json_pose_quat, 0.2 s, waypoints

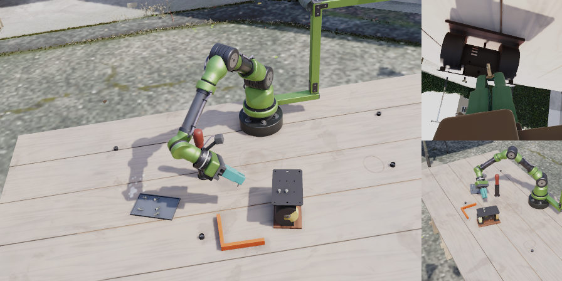R 409 -143 123, 16 77 -61, -95 -5 -31, 8. Camera 1516 -245 1210, -77 2 -64, 11 99 -11
{"arm": {"position": [0.409, -0.143, 0.123], "rotation": [0.391, -0.696, 0.567, 0.203], "gripper": 0.008}}

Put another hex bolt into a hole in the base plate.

{"arm": {"position": [0.416, -0.092, 0.136], "rotation": [0.449, -0.615, 0.589, 0.271], "gripper": 0.000}}
